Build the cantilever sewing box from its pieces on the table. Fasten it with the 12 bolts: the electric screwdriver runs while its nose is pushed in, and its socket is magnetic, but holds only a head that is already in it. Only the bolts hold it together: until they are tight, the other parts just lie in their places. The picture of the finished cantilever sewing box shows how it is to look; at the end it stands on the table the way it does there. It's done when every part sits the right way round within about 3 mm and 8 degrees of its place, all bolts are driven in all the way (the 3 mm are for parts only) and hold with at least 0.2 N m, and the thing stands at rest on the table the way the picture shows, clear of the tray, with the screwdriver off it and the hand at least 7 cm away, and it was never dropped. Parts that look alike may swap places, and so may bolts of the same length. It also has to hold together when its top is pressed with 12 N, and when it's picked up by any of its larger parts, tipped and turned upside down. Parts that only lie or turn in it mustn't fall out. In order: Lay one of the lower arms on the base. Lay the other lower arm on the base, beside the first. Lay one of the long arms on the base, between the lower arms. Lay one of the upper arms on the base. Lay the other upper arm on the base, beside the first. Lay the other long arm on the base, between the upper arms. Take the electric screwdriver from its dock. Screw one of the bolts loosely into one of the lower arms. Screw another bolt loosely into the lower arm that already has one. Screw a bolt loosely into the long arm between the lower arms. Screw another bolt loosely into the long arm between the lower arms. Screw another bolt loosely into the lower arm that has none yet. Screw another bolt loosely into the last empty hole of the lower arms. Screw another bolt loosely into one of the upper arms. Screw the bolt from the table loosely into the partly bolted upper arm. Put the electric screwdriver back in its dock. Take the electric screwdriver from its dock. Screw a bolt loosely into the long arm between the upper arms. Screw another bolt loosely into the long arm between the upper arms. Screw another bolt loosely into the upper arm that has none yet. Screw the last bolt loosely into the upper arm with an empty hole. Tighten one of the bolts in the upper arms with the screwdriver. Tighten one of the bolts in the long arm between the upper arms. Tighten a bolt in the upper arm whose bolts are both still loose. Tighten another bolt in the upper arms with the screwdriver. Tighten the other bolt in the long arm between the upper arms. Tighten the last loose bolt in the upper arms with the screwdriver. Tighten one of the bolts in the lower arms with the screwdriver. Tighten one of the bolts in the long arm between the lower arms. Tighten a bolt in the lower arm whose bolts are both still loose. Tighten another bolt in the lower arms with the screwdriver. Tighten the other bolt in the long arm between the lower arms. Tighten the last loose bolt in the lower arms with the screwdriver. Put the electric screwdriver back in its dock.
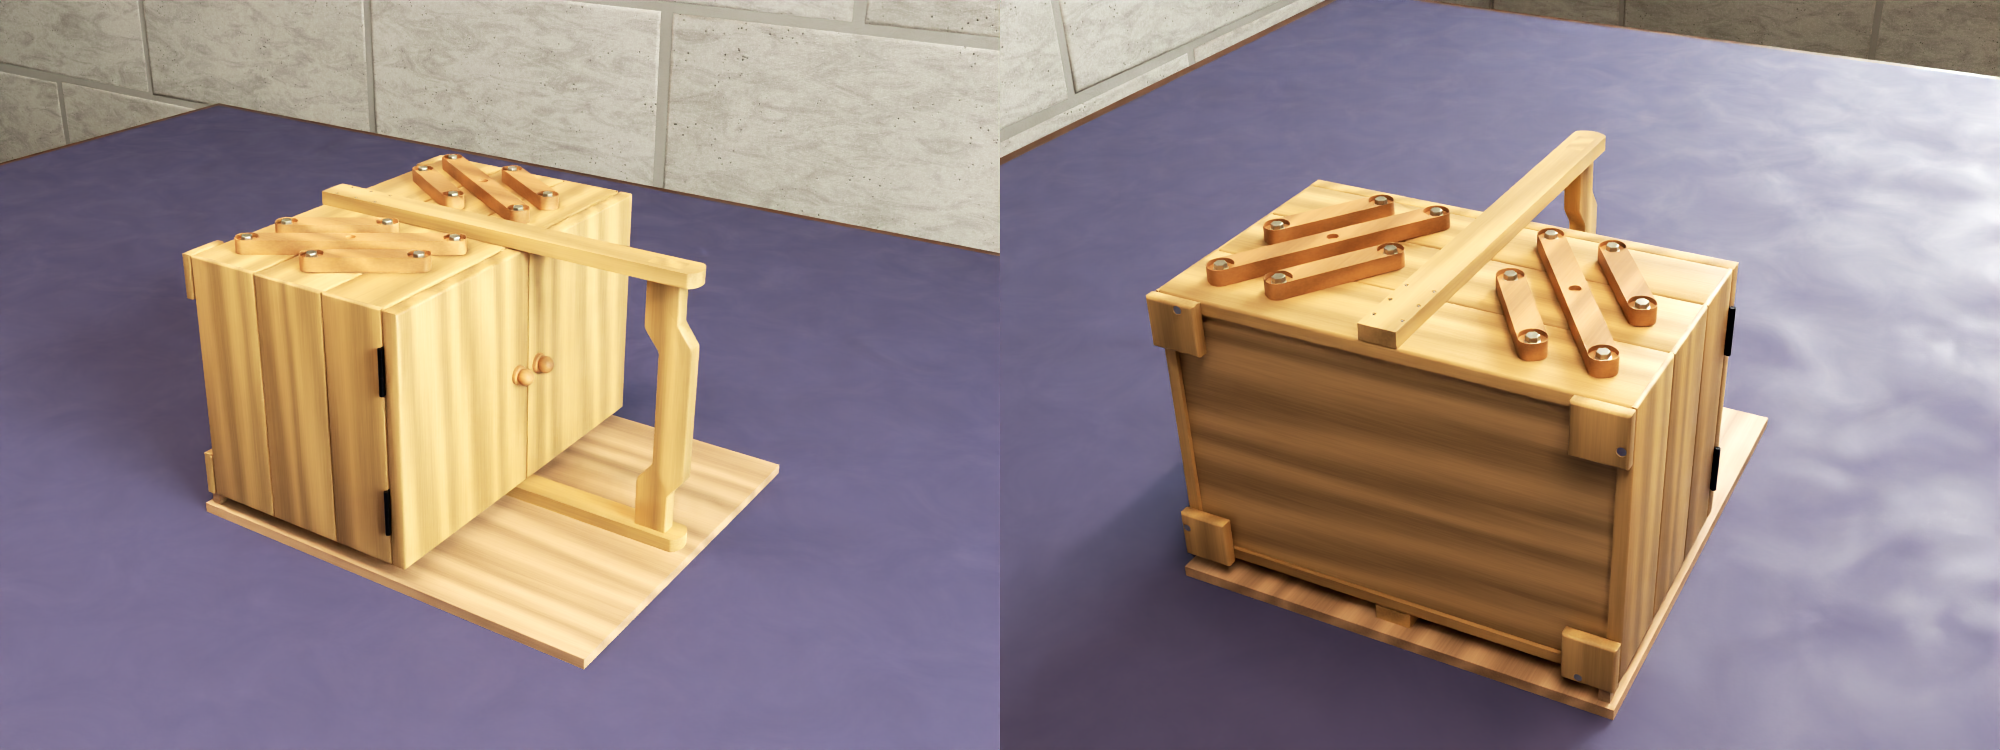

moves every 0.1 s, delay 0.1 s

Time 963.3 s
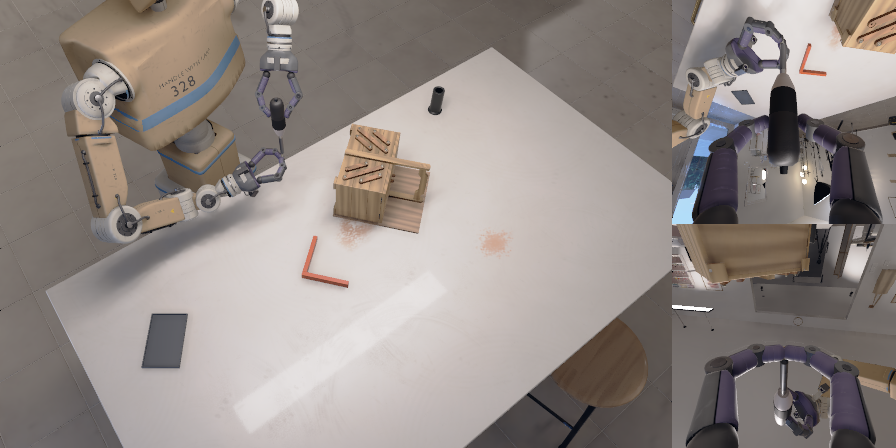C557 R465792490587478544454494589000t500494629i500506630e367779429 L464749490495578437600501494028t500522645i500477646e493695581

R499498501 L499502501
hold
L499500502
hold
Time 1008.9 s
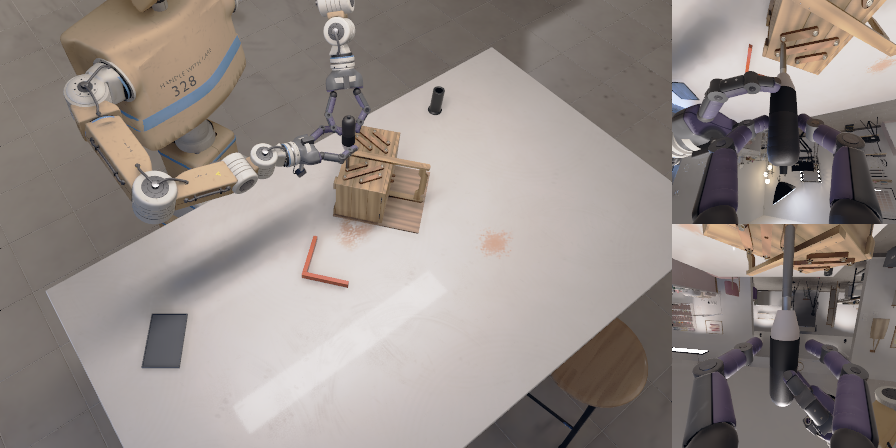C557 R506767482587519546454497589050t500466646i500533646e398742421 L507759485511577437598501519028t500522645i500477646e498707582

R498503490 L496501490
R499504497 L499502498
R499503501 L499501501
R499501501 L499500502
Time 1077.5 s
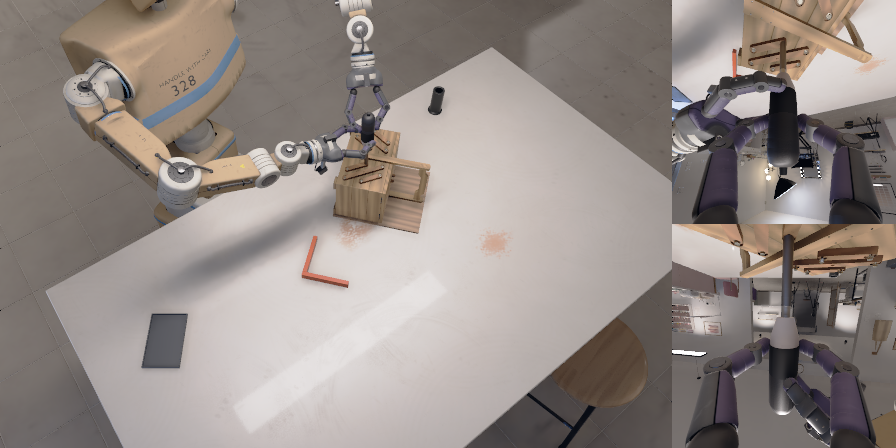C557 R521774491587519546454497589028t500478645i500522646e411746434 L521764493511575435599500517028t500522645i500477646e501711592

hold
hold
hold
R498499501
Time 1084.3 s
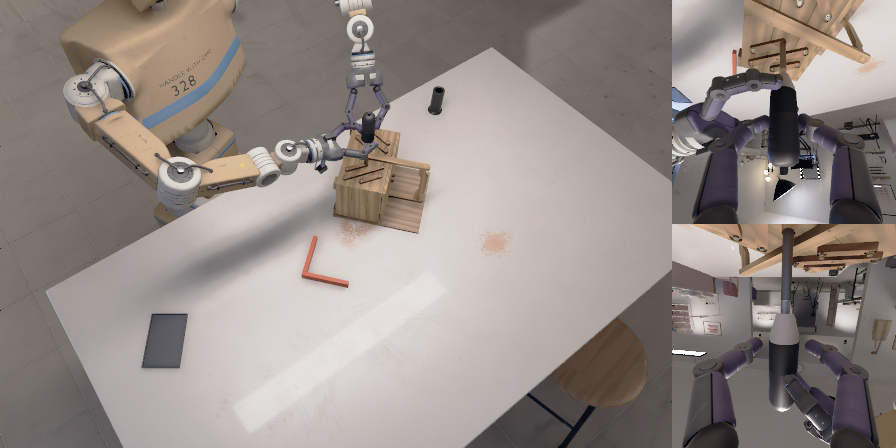C557 R521773491587519546454497588050t500467646i500533646e411745434 L521764493511576435598500517028t500522645i500477646e501711591

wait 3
R498497500 L498497500
R498492500 L499493500
R499487502 L499487503
R501486512 L500483512t500473488
R503487523 L502485523
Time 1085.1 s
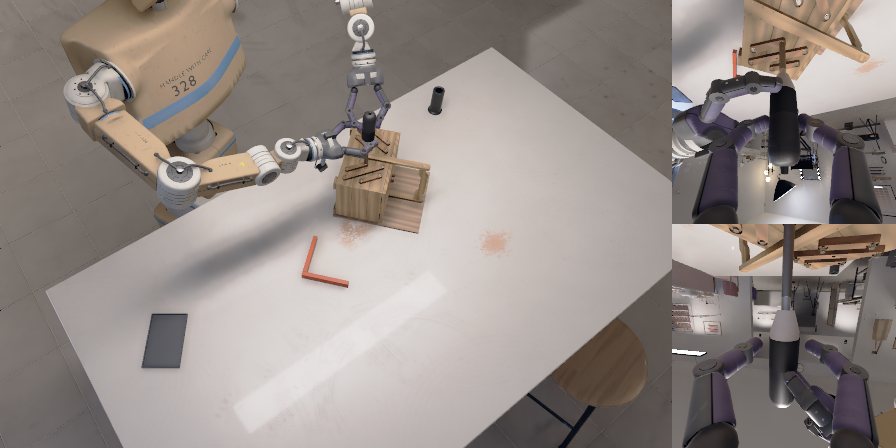C557 R521770491587519546454496589050t500467646i500533646e411744433 L521762493511576436598500517028t500522645i500478646e500710592

R505491529 L505491529
R506495531 L506496530
R504500522 L504500522
R501503512 L501502513499500500500
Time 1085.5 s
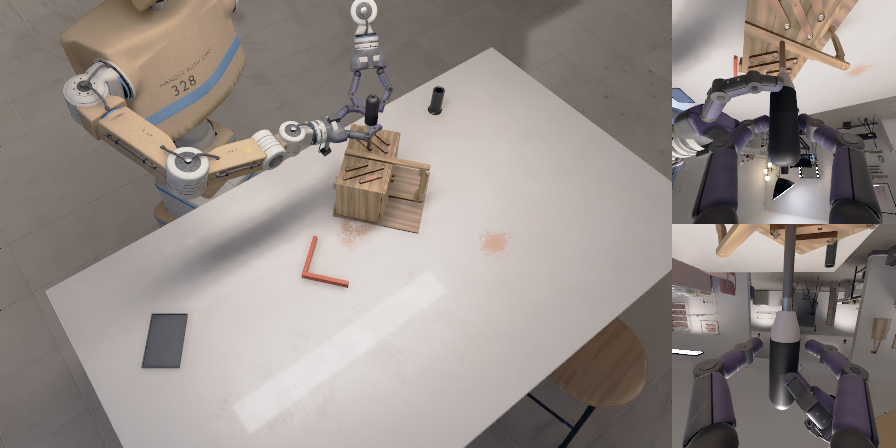C557 R524767503586519546453497588050t500466646i500533646e416743440 L524758505511575435598500518028t500522645i500478646e501709602

R499503503 L499503504
R498502500 L499502501
R497502500 L499501500
R497502501 L499501501
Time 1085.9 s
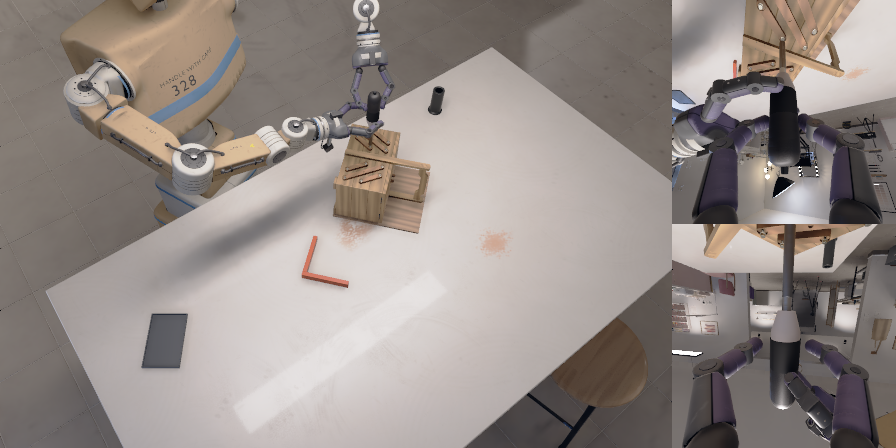C557 R524769506587519546454497589050t500466646i500533646e417745443 L525760508511575435598500517028t500522645i500478646e501711606

R498501501
R498500500 L498499500
hold
hold
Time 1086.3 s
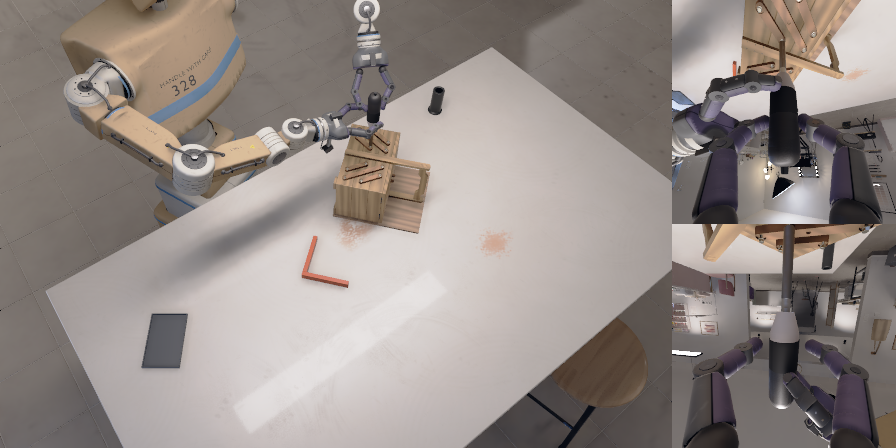C557 R524770506587519546454497588050t500466646i500533646e417745443 L525761508511575435598501518028t500522645i500478646e501712606

hold
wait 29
R498499499 L498498500
R498500499 L499499500
R498501499 L499500500
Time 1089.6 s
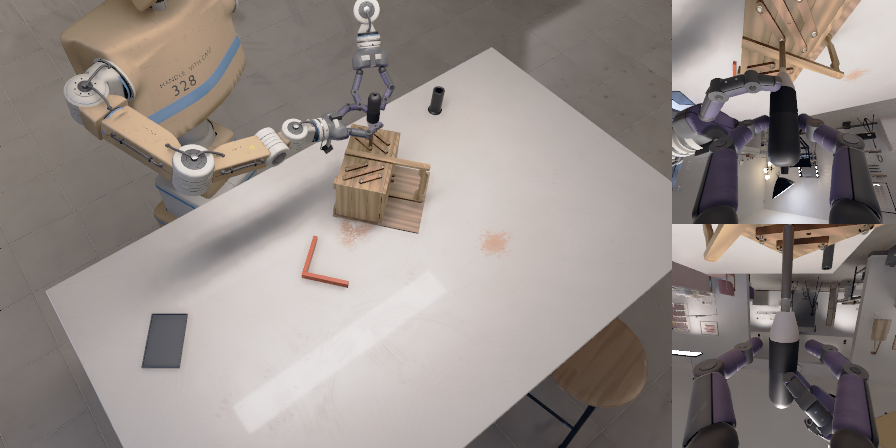C557 R524770506587519546454497588050t500466646i500533646e417745443 L525761508511575435598500517028t500522645i500478646e501712606

L498500500
R498500500 L498500500
R498501500 L498500500
R498501499 L498501500
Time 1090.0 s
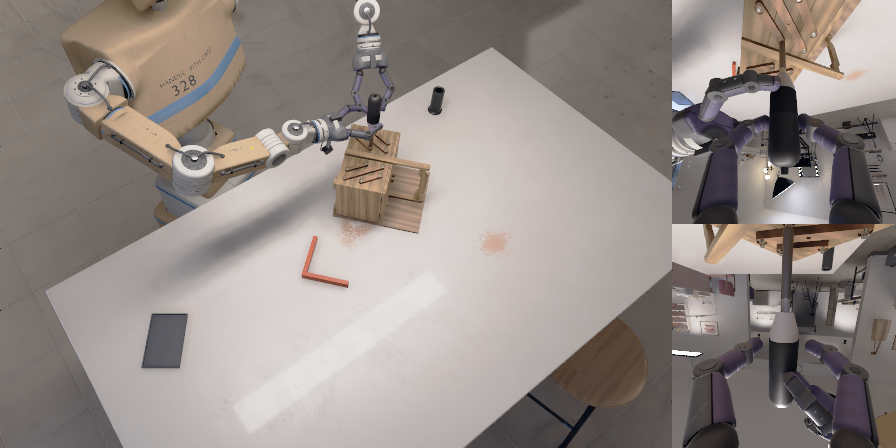C557 R524771506587519546454497588050t500466646i500533646e417746443 L525762508511575434598500517028t500522645i500478646e501712606

R499501499 L498502500
R499502499 L498503500
R498502500 L498503500
R498501500 L498504500501500501500
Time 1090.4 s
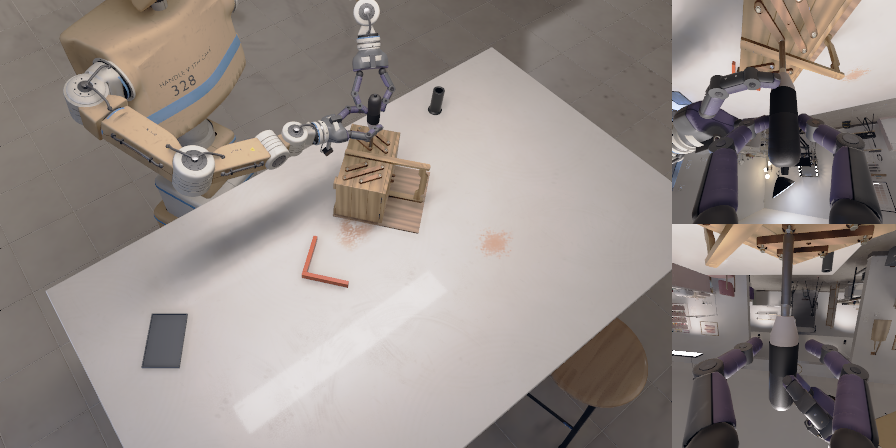C557 R524772506587519546454497588050t500466646i500533646e417747443 L525763508512574434598500517028t500522645i500478646e501713606

R499501500 L498505500
R499501499 L498505500
hold
hold
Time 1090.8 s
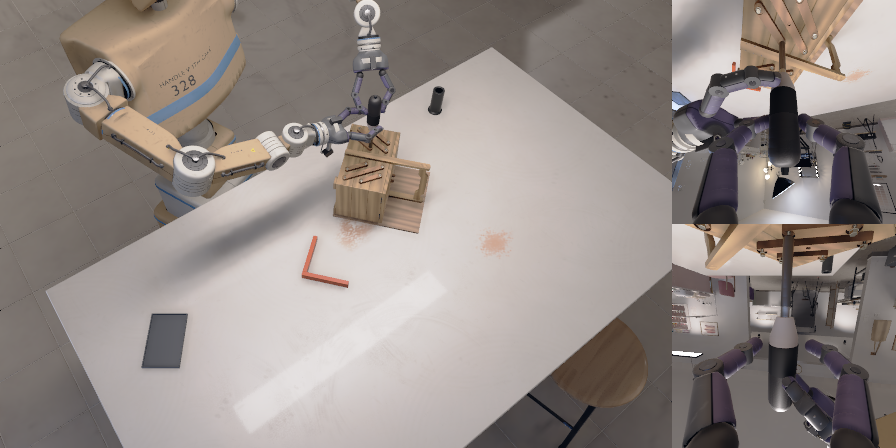C557 R524773506587519546454497588050t500466646i500533646e417747444 L525764508511575434598501517028t500522645i500478646e501713606

Rt500504500i500496500
hold
R498498500t500504500i500496500 L498503501
Rt500504500i500496500
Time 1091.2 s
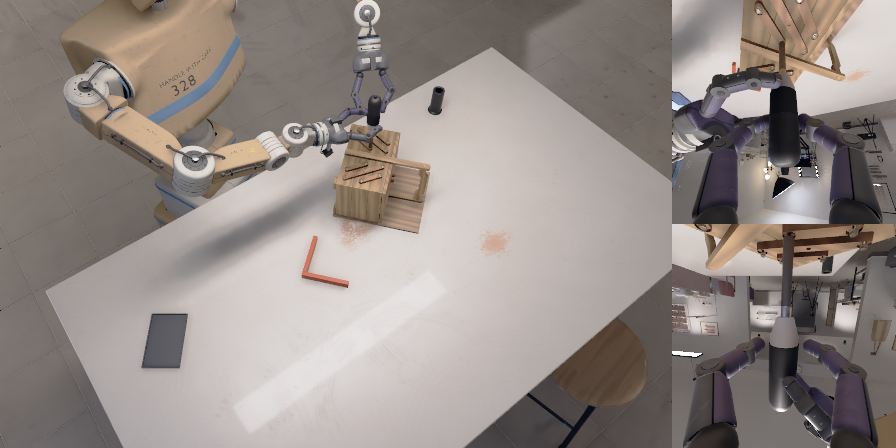C557 R524773506587519546454497589043t500470646i500530646e417747444 L525764508511575434598501517028t500522645i500478646e501713606

Rt500504500i500496500
Rt500504500i500496500
Rt500504500i500496500
Rt500504500i500496500 Li500540478
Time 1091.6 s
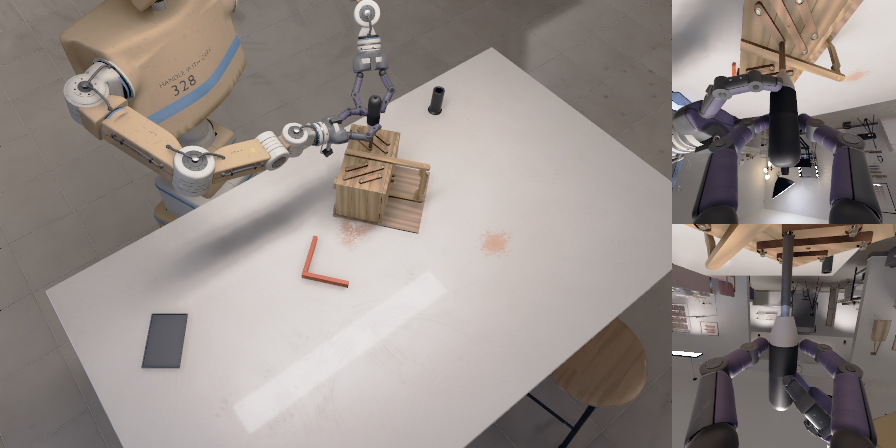C557 R524773506587519546454497589034t500474646i500525646e417747443 L525764508511575434598501517028t500522645i500478646e501713606

Rt500499500i500496500
Rt500504499i500495499
Rt500515495i500479493
Rt500526490i500466484
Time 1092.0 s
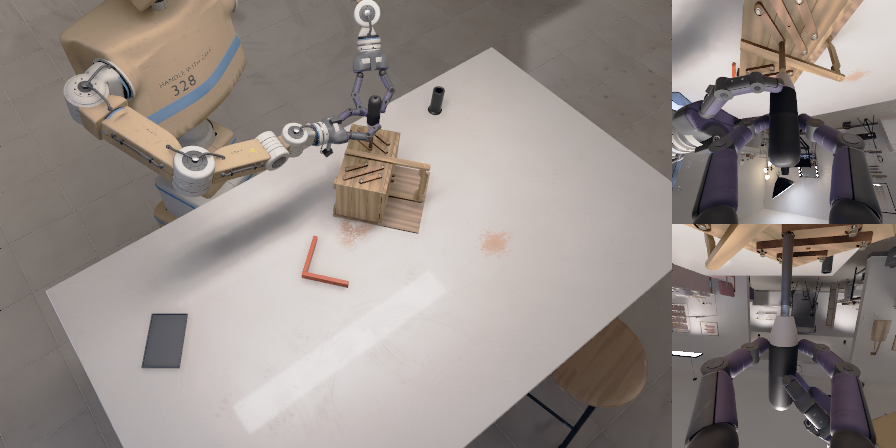C557 R524773506587519546454497589031t500476646i500523646e417747443 L525764508511575434598501517028t500522645i500478646e501713606

Rt500529487i500461479
R498499500t500529487i500460479
R497499500
Lt500472487
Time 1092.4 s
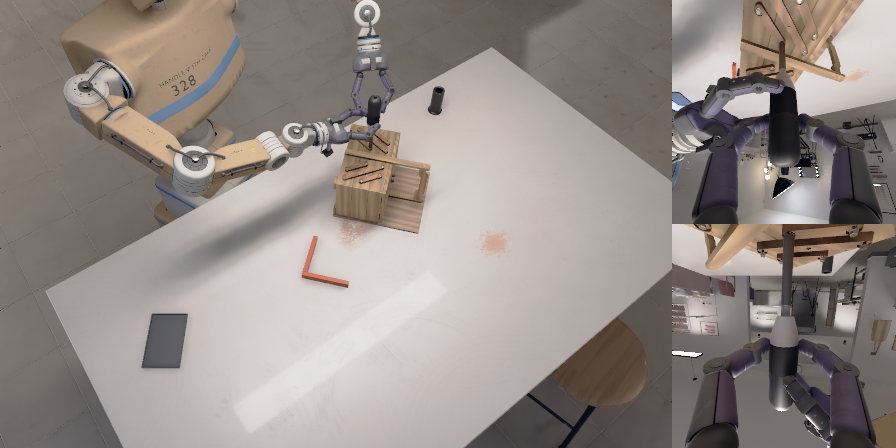C557 R524774506587519546454497589028t500477645i500522646e417747444 L525764508511575434598501517028t500522645i500478646e501713606

R498499500
hold
hold
L498502500
